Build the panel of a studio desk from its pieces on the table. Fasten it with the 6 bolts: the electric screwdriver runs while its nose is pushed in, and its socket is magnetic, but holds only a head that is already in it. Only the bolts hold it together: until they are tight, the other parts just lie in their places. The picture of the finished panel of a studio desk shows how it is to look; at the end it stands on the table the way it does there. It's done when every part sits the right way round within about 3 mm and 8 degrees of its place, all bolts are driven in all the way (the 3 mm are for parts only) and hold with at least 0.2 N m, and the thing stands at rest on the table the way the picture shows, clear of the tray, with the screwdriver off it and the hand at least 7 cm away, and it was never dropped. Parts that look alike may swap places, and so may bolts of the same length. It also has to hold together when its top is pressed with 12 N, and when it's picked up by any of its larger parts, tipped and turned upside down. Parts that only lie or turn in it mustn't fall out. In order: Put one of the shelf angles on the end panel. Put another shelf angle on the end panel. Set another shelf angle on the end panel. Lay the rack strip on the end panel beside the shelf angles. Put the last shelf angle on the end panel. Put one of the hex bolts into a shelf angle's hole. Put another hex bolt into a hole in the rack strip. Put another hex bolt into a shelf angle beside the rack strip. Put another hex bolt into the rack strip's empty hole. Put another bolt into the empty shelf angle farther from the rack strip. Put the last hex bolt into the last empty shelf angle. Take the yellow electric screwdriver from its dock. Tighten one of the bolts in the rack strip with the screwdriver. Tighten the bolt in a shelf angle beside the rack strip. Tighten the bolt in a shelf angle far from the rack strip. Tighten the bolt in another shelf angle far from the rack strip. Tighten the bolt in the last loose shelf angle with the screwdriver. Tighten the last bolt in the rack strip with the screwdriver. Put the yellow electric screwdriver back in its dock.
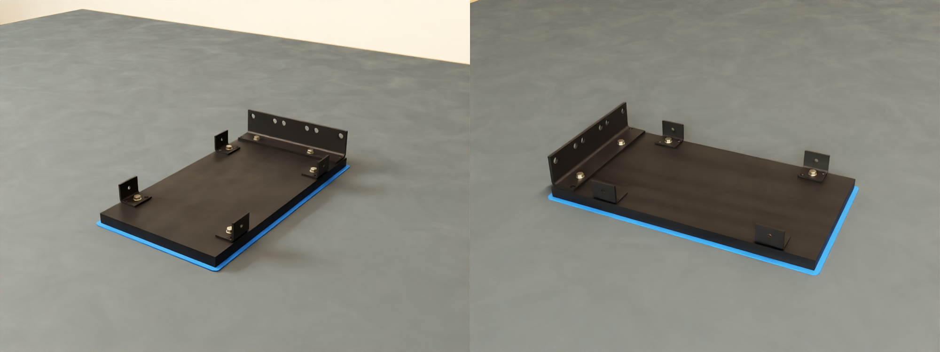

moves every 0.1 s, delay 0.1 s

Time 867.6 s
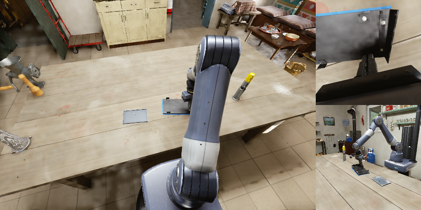C552 R552668372505596474598500520005e540550329

R501501500
R500501499
hold
hold
hold
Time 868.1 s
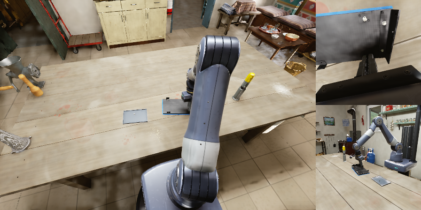C552 R552669372505596474598500520005e540550330

R500501499
R500501500
hold
hold
R500502500
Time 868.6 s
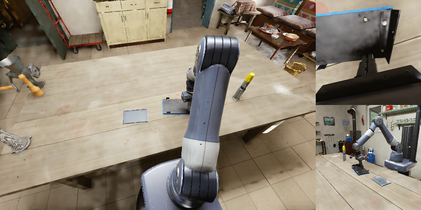C552 R552669372506596474598500520005e540550330

hold
R500502499
hold
hold
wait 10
R501495499
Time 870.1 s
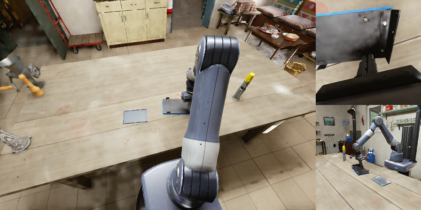C552 R552669372506596474598500520005e540550330

R500486498
R490479496502499502500
R477479494503496504500
R469485493505492507500
R465492492508489510500
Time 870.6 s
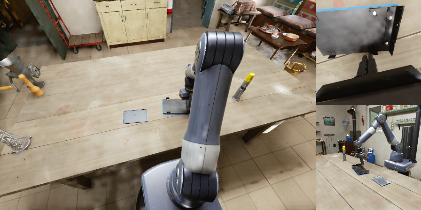C552 R545661370503597477597503525005e538545324

R466496493510487513500
R466498495512484516500
R466498496513483517500
R466498496513483517500
R467498496513483516500
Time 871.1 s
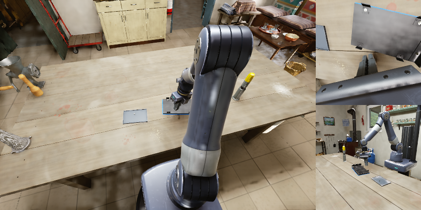C552 R526659367480598495583519553005e534538314

R469498496513483516500
R469498496513484516500
R470498496512484516500
R470497495512484516500
R469497494512484516500
